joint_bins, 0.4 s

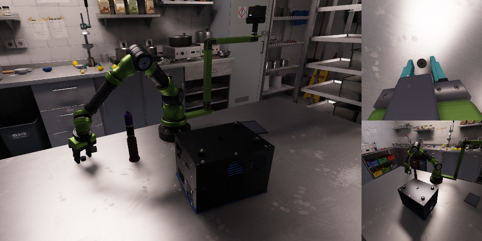R joints 47 43 -39 106 -2 37 58, 21 -450 19, -33 -19 -93, -50 86 0, 44. Camera 886 -369 524, -83 38 -42, 43 90 -3

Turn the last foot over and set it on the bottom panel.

129 129 129 128 129 126 128 10
